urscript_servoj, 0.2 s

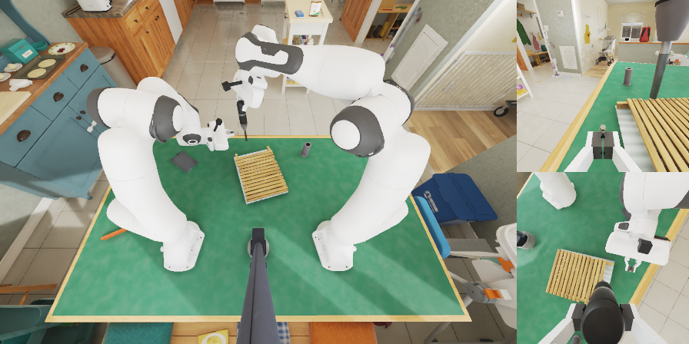R joints 23 20 13 87 24 78 -89, 549 75 1140, -32 35 -88, 86 50 -11, 36. L joints 19 27 -15 130 108 81 25, 587 151 918, 26 -96 -14, -97 -26 0, 2. Head 0 60. Camera -93 0 1656, 50 0 -87, 0 -100 0
servoj([0.4069, 0.3501, 0.2205, 1.5217, 0.4246, 1.3634, -1.5564]) # right
rq_move(140) # right
servoj([0.3242, 0.4635, -0.2623, 2.2776, 1.8792, 1.4082, 0.4337]) # left
rq_move(250) # left
set_head([-0.0012, 1.0479])

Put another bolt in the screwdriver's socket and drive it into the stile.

servoj([0.4414, 0.4572, 0.2323, 1.3174, 0.3933, 1.3800, -1.5091]) # right
rq_move(171) # right
servoj([0.3240, 0.4638, -0.2621, 2.2774, 1.8793, 1.4090, 0.4334]) # left
rq_move(255) # left
set_head([-0.0023, 1.0488])
